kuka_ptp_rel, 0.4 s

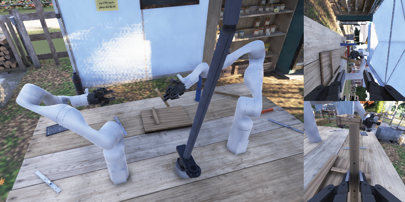R joints -38 71 -69 112 1 23 94, 458 -41 913, -5 88 -48, 99 10 8, 18. L joints -53 75 -42 80 -36 83 43, 533 312 953, 0 -100 1, 0 1 100, 44. Camera -545 268 1596, 81 -17 -56, -24 -97 -5

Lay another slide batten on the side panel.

R: PTP_REL {A1 7.13, A2 -12.07, A3 4.17, A4 -1.62, A5 10.12, A6 3.73, A7 4.60}
R: GRIP(0.0)
